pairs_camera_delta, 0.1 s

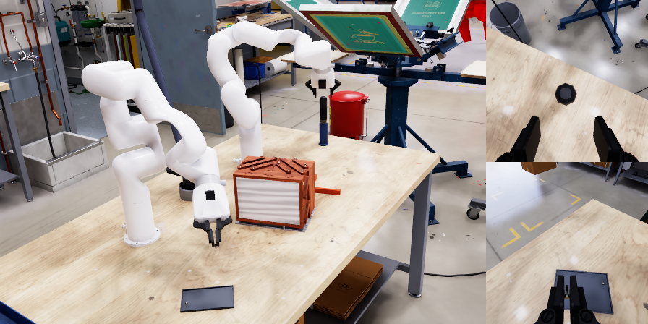R -78 206 1409, 14 85 -51, -99 11 -9, 6. L 364 -313 2313, 15 60 79, 98 1 -19, 62. Camera 907, -7 -92 -39

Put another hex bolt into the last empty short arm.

R: position x=+22 y=-49 z=+17 rotation rx=+4.3 ry=-5.7 rz=-1.3 grip=-6 | L: position x=+0 y=+0 z=+0
